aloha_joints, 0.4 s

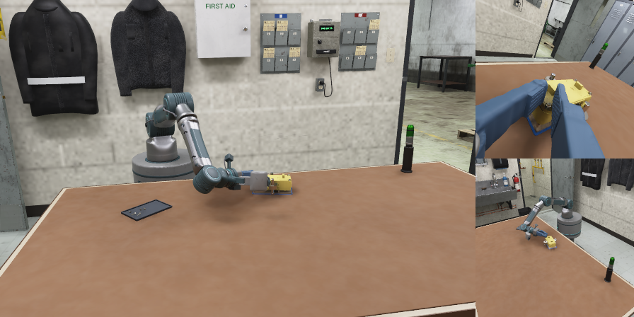R joints -44 64 64 68 99 40, 312 594 71, -89 41 -19, 39 91 12, 13. Torso joints 17. Base. Camera 1638 1038 550, -89 -35 -28, -36 93 -2
[-0.776, 1.120, 1.122, 1.187, 1.723, 0.702, 0.15, 0.017, 0.000, 0.000, 0.000]

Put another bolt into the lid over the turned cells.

[-0.776, 1.101, 1.116, 1.191, 1.732, 0.726, 0.15, 0.017, 0.000, 0.000, 0.000]
